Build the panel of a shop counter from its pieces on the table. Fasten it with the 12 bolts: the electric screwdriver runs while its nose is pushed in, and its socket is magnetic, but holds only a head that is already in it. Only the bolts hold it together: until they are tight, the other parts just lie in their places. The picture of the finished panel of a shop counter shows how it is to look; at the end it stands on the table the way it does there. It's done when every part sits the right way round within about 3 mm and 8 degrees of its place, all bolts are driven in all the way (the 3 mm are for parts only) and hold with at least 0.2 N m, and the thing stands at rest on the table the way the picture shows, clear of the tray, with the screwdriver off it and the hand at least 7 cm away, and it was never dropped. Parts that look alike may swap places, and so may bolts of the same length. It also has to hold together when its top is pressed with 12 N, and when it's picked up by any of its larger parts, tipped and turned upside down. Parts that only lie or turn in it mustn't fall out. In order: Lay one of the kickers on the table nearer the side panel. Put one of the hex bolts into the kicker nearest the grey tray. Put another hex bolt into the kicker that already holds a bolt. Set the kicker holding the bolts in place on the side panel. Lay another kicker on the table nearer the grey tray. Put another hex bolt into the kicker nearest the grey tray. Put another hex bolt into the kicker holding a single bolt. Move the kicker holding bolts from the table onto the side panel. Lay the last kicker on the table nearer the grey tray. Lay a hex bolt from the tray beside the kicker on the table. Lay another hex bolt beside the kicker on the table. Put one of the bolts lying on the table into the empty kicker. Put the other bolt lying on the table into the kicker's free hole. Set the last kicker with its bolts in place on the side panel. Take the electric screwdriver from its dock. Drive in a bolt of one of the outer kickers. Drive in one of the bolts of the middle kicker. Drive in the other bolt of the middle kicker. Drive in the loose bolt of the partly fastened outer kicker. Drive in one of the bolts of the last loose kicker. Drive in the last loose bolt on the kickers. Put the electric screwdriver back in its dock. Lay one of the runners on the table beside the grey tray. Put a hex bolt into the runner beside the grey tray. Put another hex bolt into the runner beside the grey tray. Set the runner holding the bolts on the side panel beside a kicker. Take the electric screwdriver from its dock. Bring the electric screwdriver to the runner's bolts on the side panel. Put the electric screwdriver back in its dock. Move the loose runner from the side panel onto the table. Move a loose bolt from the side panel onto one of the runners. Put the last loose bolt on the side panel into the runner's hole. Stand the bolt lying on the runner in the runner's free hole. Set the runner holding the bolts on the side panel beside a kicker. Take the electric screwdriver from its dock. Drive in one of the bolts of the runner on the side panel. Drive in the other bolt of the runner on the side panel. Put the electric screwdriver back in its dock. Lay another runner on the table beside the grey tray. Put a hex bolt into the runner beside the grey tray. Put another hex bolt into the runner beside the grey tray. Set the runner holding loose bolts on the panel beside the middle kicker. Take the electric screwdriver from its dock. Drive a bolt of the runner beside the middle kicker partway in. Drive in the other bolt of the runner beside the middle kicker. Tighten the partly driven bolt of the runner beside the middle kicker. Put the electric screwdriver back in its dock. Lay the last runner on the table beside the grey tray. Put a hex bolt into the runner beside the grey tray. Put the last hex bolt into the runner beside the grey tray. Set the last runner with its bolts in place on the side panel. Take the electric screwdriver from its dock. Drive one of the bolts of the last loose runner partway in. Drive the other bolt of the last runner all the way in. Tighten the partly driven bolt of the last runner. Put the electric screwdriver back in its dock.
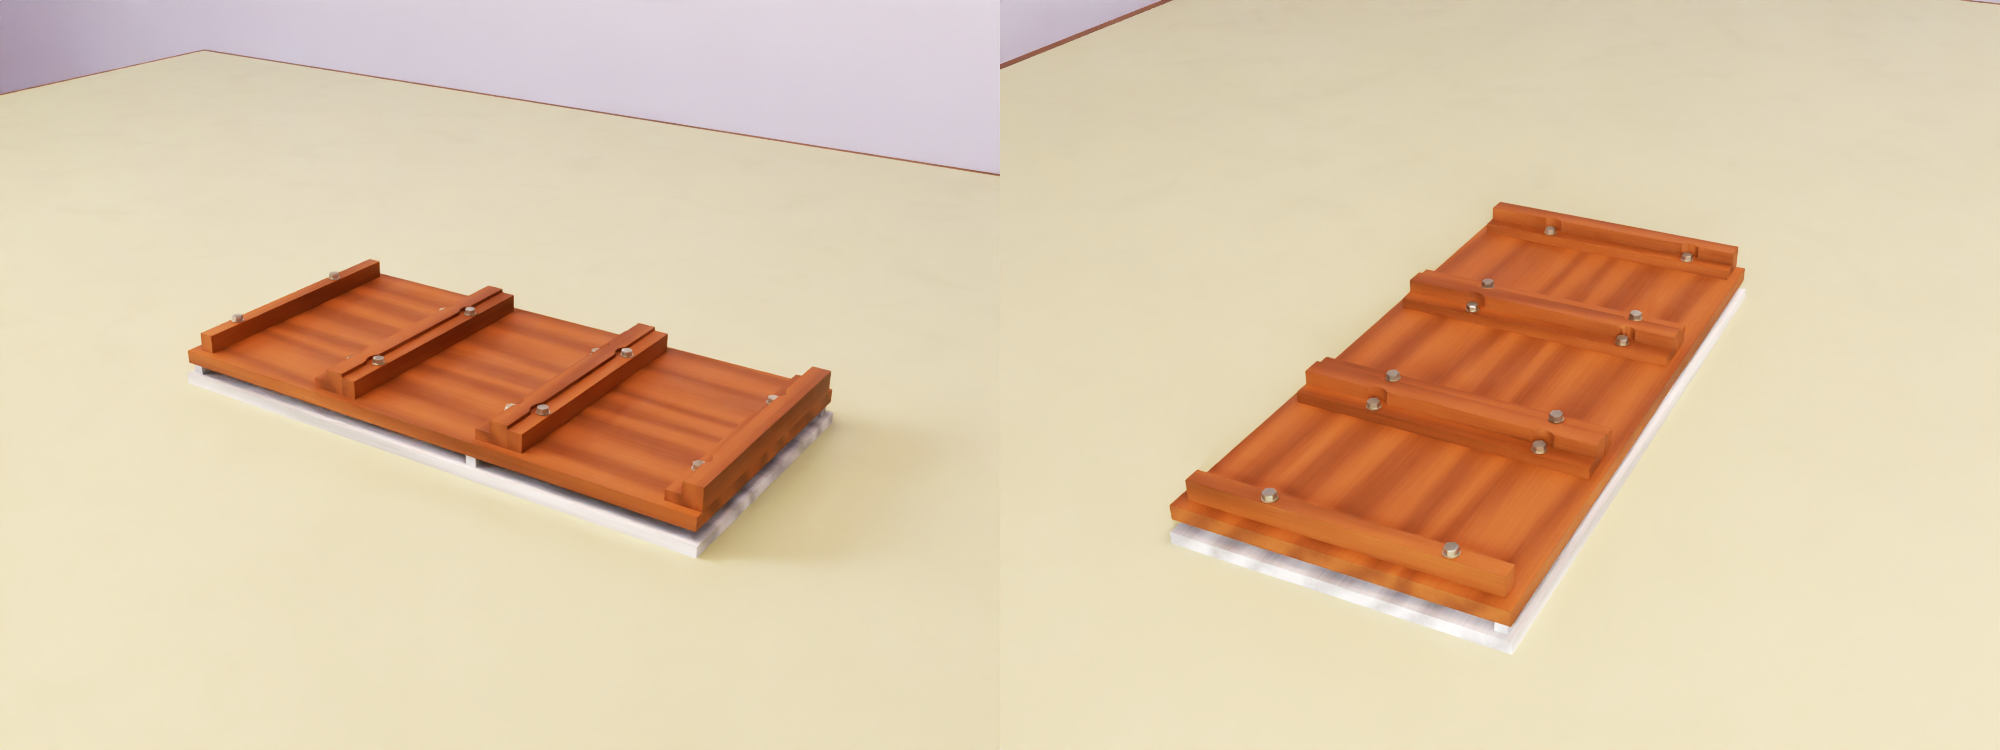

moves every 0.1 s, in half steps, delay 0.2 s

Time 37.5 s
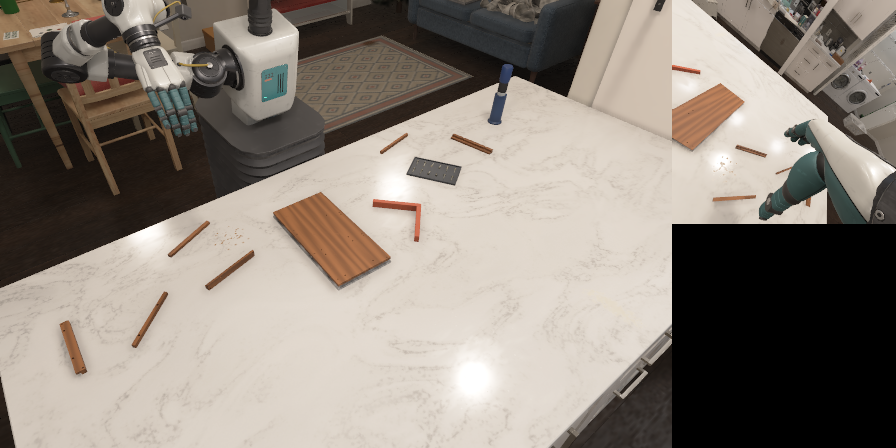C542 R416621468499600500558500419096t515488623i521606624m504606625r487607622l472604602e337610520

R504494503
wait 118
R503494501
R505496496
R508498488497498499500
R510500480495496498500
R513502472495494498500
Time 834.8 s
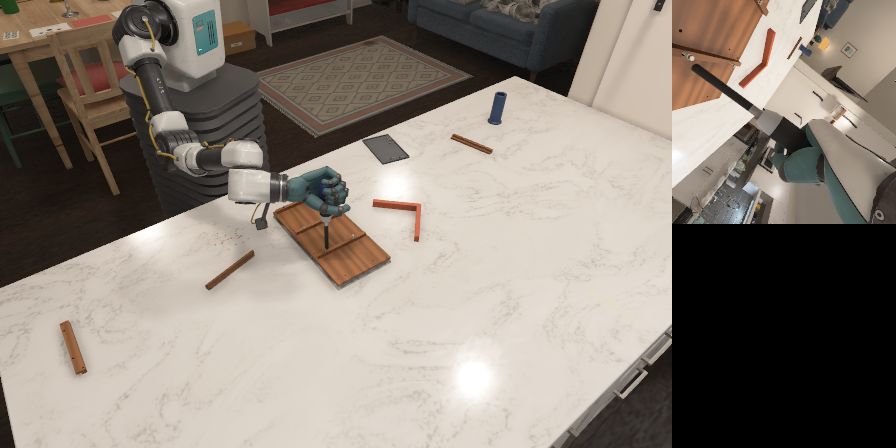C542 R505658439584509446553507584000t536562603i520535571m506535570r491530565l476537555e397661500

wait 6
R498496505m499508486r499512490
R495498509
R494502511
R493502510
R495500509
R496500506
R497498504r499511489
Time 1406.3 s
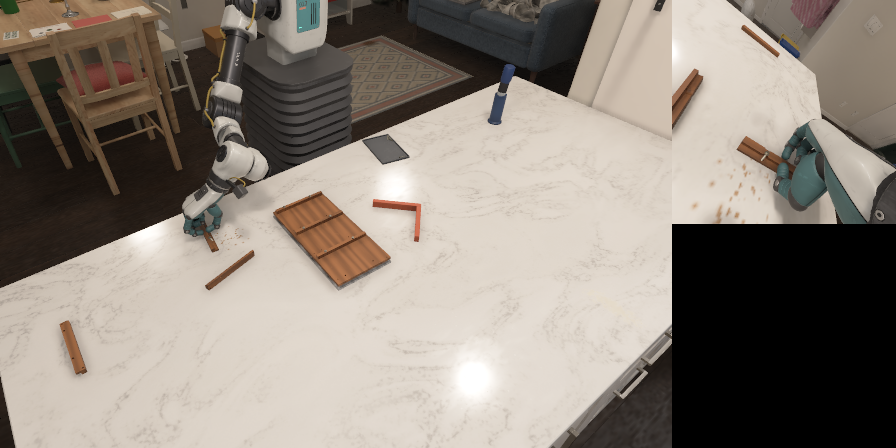C542 R411707470496600498411495455000t517535607i519556608m506544566r490541559l479541554e412670561

R502496504
hold
R502494504t501503498
R500488504
R498478505
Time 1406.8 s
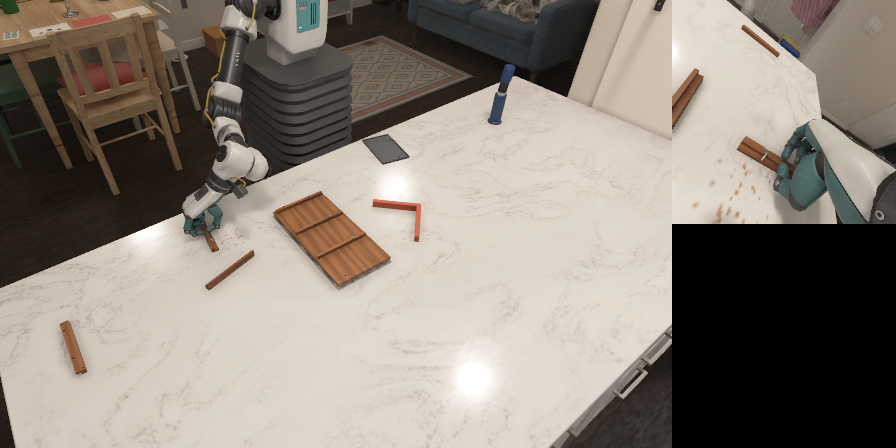C542 R411707470496600498411495455000t517535607i519556608m506544566r490541559l479541554e412670561

R497472504i500497499
R498470501
R500474500
R502476499
R501484502
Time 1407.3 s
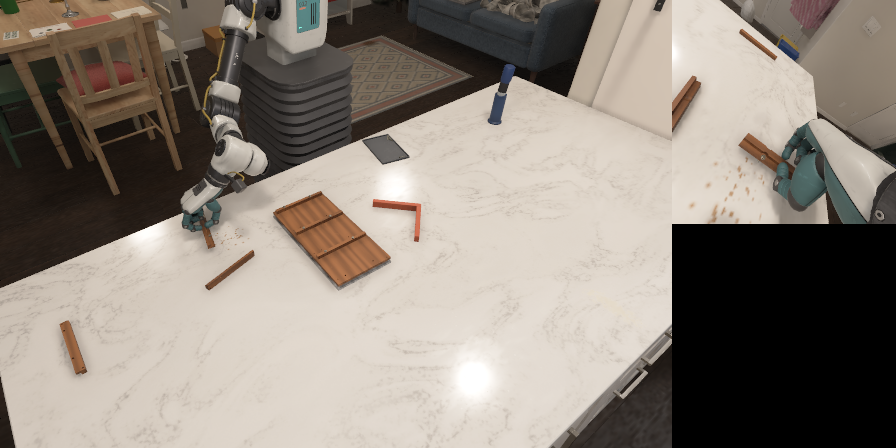C542 R411702470496600498411495455000t518535606i519556608m506544566r490541559l479541554e411669560

R501490502
hold
hold
hold
hold
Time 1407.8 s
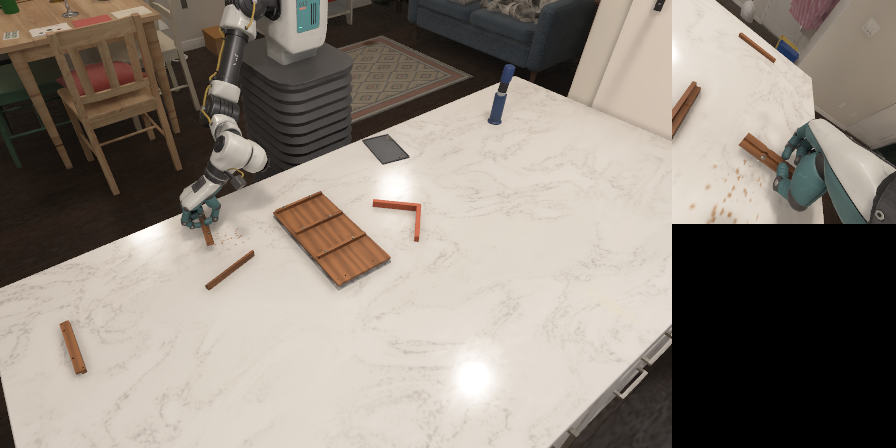C542 R411701470496600498411495455000t518535606i519556608m506544566r490541559l479541554e411669559

hold
hold
hold
hold
hold
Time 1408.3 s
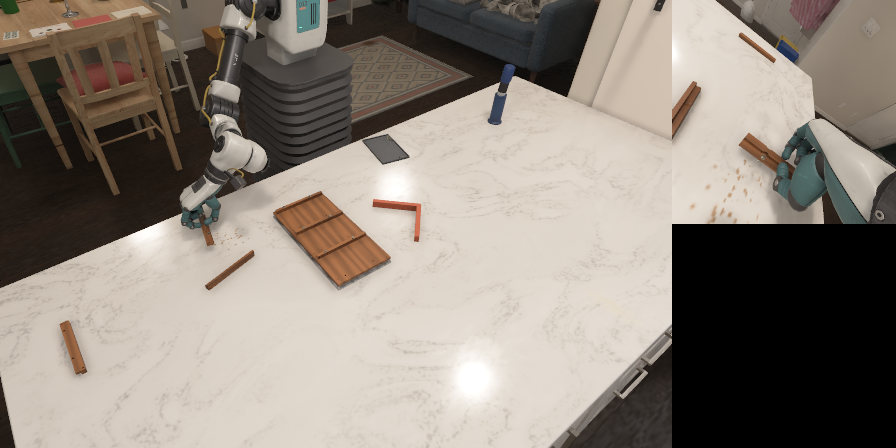C542 R411701470496600498411495455000t518535606i519556608m506544566r490541559l479541554e411669559

hold
hold
hold
hold
Rt500503498
hold
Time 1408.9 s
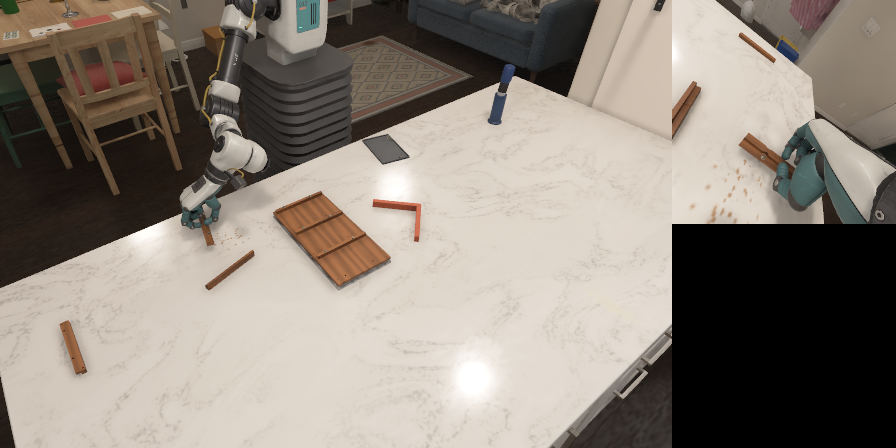C542 R411701470496600498411495455000t518535606i519556608m506544566r490541559l479541554e411669559

hold
hold
hold
hold
hold
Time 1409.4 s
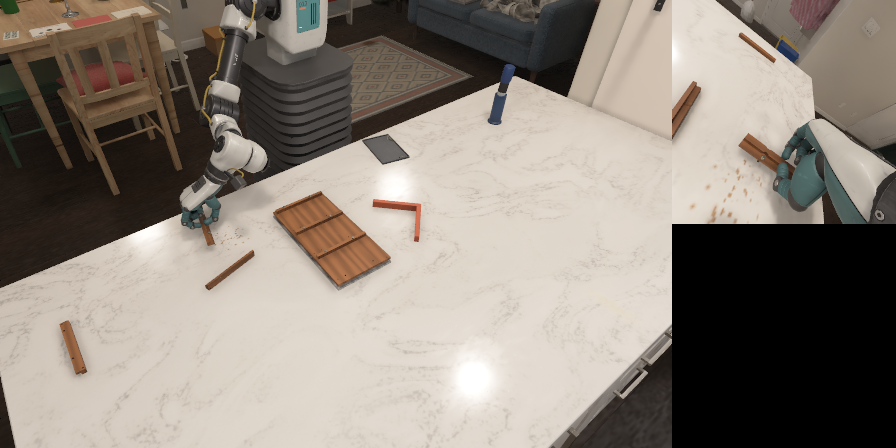C542 R411701470496600498411495455000t518535606i519556608m506544566r490541559l479541554e411669559

hold
hold
hold
hold
hold
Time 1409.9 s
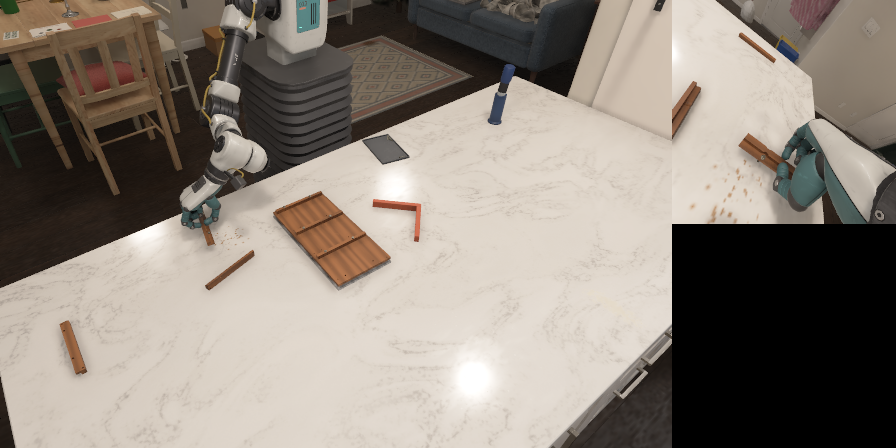C542 R411701470496600498411495455000t518535606i519556608m506544566r490541559l479541554e411669559

hold
hold
hold
hold
hold
